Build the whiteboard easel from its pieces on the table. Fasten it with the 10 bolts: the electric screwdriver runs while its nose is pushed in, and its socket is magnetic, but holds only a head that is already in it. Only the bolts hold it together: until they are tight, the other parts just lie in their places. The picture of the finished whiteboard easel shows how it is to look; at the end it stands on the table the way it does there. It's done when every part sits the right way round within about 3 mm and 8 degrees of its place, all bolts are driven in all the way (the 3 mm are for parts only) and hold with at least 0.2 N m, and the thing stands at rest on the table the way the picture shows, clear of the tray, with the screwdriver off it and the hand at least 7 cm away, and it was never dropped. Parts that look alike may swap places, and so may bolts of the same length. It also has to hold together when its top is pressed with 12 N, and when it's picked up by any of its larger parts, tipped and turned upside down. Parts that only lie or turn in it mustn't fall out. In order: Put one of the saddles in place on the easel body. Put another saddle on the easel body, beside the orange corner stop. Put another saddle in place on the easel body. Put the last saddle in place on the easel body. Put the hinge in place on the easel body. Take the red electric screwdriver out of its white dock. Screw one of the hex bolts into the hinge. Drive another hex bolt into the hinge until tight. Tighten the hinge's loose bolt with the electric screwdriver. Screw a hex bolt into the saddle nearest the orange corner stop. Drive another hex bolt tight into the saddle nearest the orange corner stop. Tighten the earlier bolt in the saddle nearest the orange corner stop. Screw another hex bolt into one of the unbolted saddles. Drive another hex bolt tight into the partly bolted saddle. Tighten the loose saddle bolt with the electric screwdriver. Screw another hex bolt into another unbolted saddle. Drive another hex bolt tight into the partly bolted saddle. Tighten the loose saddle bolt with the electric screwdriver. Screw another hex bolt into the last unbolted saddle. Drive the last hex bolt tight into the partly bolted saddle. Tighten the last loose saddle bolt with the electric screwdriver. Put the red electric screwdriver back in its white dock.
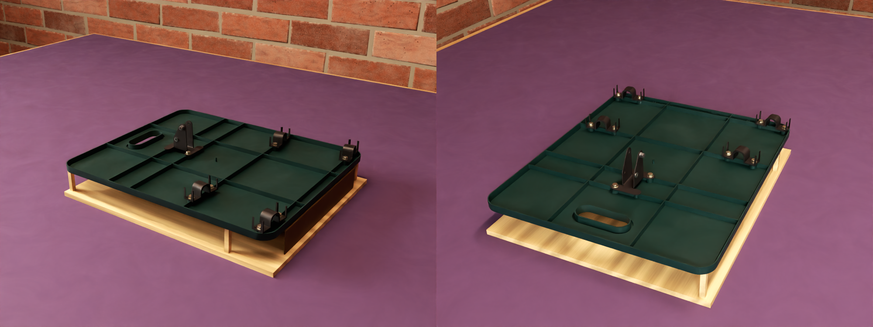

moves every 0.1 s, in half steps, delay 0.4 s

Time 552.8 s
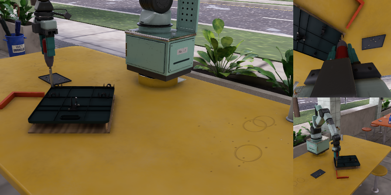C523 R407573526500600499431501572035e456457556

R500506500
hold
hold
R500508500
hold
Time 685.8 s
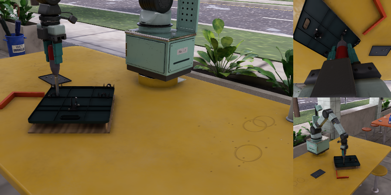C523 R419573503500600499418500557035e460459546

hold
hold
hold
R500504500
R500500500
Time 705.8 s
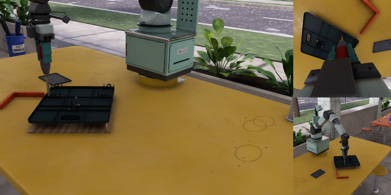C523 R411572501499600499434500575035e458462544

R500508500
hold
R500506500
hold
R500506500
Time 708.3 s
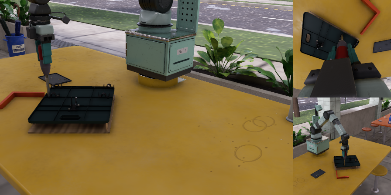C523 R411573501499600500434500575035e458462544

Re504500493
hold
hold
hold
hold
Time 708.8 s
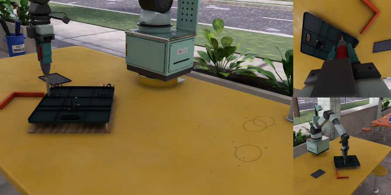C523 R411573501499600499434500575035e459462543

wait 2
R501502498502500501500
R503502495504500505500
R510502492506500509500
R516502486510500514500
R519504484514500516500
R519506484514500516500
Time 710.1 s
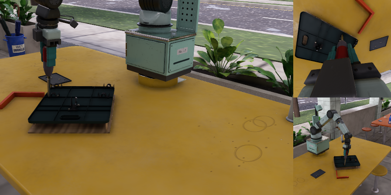C523 R416573497484598513436479574035e471463532

R519512484514500516500
R518512485512500515500
R516512489510500514500
R510506492506500509500
R504500498
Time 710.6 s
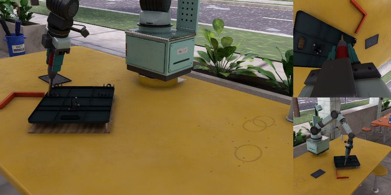C523 R422575492468591527441458569035e483469520

R500496500
R500494500
R500490500
R500488500
hold
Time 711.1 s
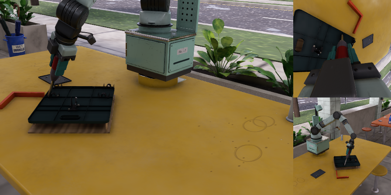C523 R424577490462587532444451567035e488472516

R501496498
hold
hold
hold
hold
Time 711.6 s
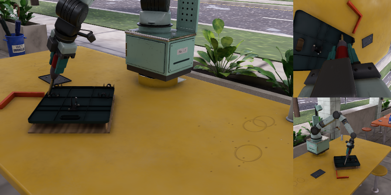C523 R424575490462587532444451567035e488471516

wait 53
R500496500
R502490501
R502482504
R497474520499502497500
R490470539498506496500
R480470567493514493500
R469472592487522490500
R464476604484528488500
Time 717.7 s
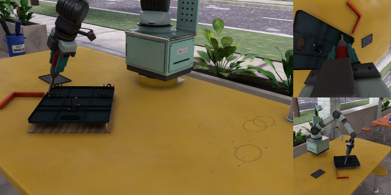C523 R424573491462587532444451567035e489468519

R466482604484528488500
R467484611482530487500
R470486613482530487500
R473488615481530488500
R475492616482530491500
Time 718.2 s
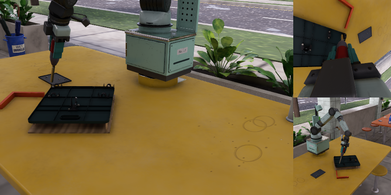C523 R417566513475593528454463581035e479456534

R475498616482530491500
R477502617482530491500
R479508614481528493500
R484516610483526494500
R488522589488518497500
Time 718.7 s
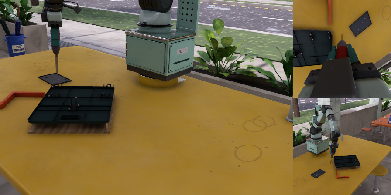C523 R410564544492598516476483595035e469448555

R493524564492510497500
R495522542497506498500
R495518527
R498514515
R499512509
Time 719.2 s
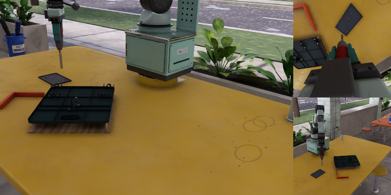C523 R405568571499600501496499600035e459449572

R501510503
R500506500
R500502500
R499500502
R500500500
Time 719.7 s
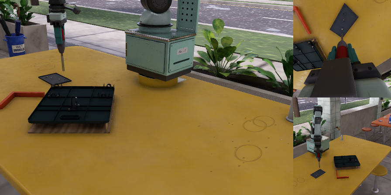C523 R404572576500600500498500600035e456451574

R500500500
hold
hold
hold
hold
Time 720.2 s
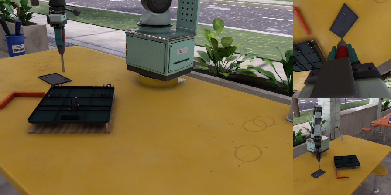C523 R404574576500600500498500600035e455451574

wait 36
R500504500
R502514501
R503526502
R503530502
R503526502
R502522504
R501514503
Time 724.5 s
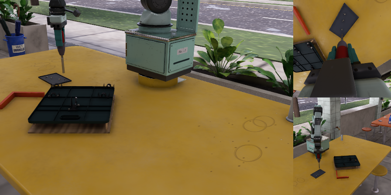C523 R405576577500600500498500600035e453453574

R500508500
R500506500
R500504500
R498504499500504500500
R497504493500510500500
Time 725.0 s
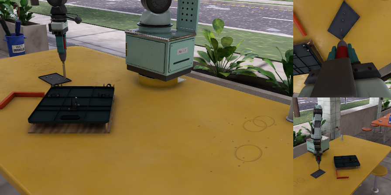C523 R405582577500600500498500600035e450456574

R494502487500518500500
R490502482499524502500
R487502480499528502500
R486502477499532502500
R485502474500536500500
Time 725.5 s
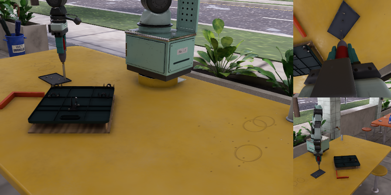C523 R405583577500600501502499600035e450456573

R484502476500538500500
R482502475499538502500
R485502474499536502500
R487502475497534501500
R488502478497532501500
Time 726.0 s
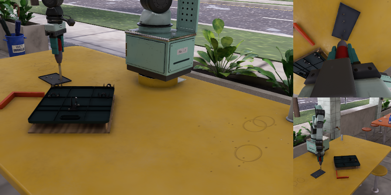C523 R401583571500600501532499595035e449459565

R490502482500528500500
R491502485500522500500
R493502489499514502500
R497498493499508502500
R498494499497504501500
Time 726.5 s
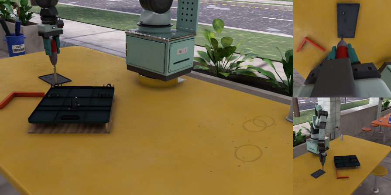C523 R398583566500600500558500582035e449461560

R497488508494504501500
R499486521488510500500
R501490536475520499500
R502498550463528496500
R499506563455534493500
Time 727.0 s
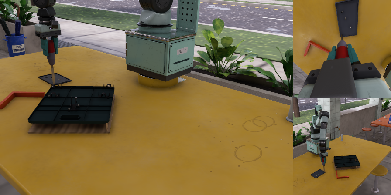C523 R396582564500600499568500574035e449461559

R501514567451538488500
R502520562450538486500
R501526559448538482500
R500532557447536479500
R501536555448532477500
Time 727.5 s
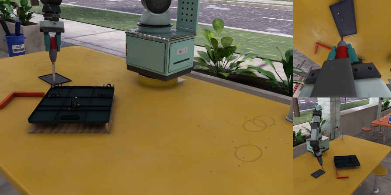C523 R396582574500597474581515557035e444460580

R502536546454528476500
R503534542460524478500
R501528529468516483500
R502522520478510486500
R502518513483506489500
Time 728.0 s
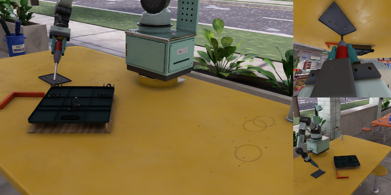C523 R396590591499571430598516515035e434481616

R502512508488506493500
R501508506491504495500
R500506504495502497500
R502506504497502498500
R501504503497502498500
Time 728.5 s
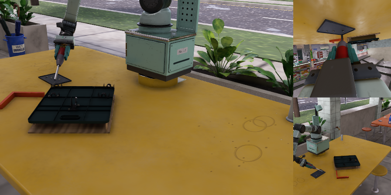C523 R397597597499552415600503501035e432496626

hold
R500500500
hold
hold
hold
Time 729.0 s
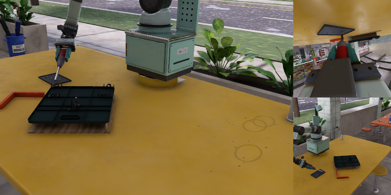C523 R397599598498549413600500498035e431499628

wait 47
R501498498
R501500494
R501500487
R501502484
R499504486
R500506488
R501504491
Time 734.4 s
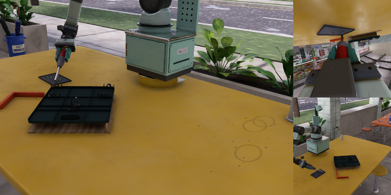C523 R397599597498549413600500498035e431498627

R500502493
hold
R500500496
R500500496
R499498494
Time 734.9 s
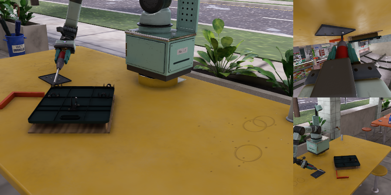C523 R397600594498549413600500498035e430499626

R498498496
R498498496501498503500
R501500498499492513500
R501500498500486526500
R501500498500482531500
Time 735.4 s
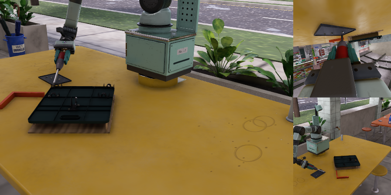C523 R397600592498549413600500498035e430499626

R501500498501482533500
R501500498499482532500
R500498500501480533500
R498498499502480532500
R501500498499484528500
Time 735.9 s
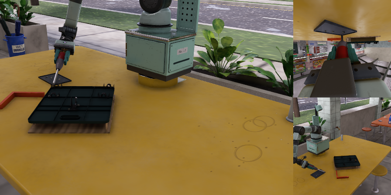C523 R397600592498549413598519509035e431498628

R500500500499498506500
R500498500500512481500
R500500500500518469500
R500500500499518467500
R499500502499518467500
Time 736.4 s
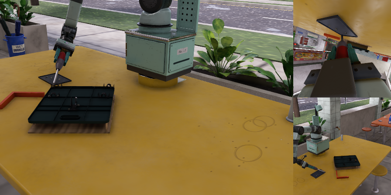C523 R397600592498549413587544523035e432499630

R499498502499518467500
R500500500499518467500
R500500500499518467500
R500500500499518467500
R500498500500518469500
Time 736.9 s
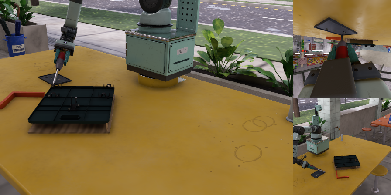C523 R397600592498549413598518508035e431499627

R500498500500518469500
R500498500501518468500
R500500500499518467500
R500500500498518468500
R500500500498518468500
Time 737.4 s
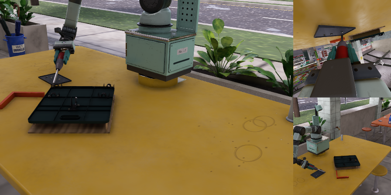C523 R397600592498549413599488491035e430499624

R500500500501514472500
R499502502495504492500
R500506504493492515500
R501508506491488525500
R502508504490486527500
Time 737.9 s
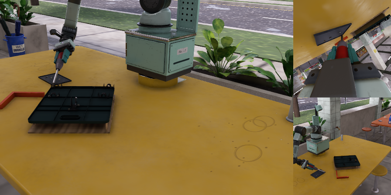C523 R397600592498549413588459476035e428499622

R501508503490486527500
R500508504492488528500
R499504502494488529500
R500500500498490527500
R501498503499494516500
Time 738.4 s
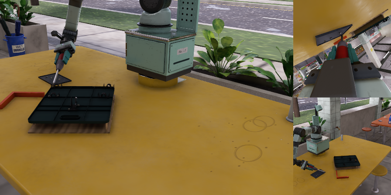C523 R397602593499543410595471485035e429505627

R500496507
R500494512
R499492513500500500500
R499492516502500501500
R500492519504500500500
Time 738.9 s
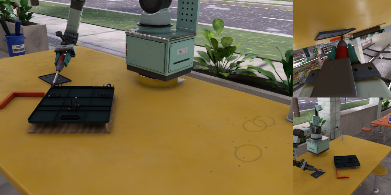C523 R397603593498539408599491494035e430507630

R501492517
R499492516503500499500
R501494514503500499500
R499496509
hold
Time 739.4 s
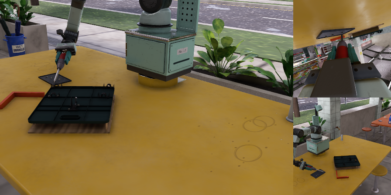C523 R397602597498542409599491494035e431505631

hold
hold
hold
Re510500518
hold
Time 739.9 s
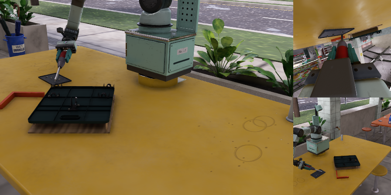C523 R397601600498543410599491494035e431504631

hold
hold
hold
hold
hold
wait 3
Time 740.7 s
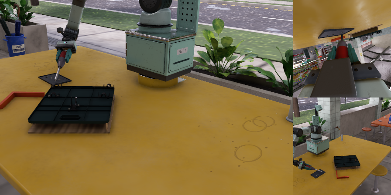C523 R397601600498543410599491494035e433504633

hold
hold
hold
hold
hold
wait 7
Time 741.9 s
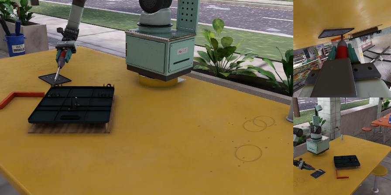C523 R397601600498543410599491494035e433504633

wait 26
R502496501
R502490504
R505478503501498503500
R511464497502496504500
R517448487508490510500
R517432476515478521500
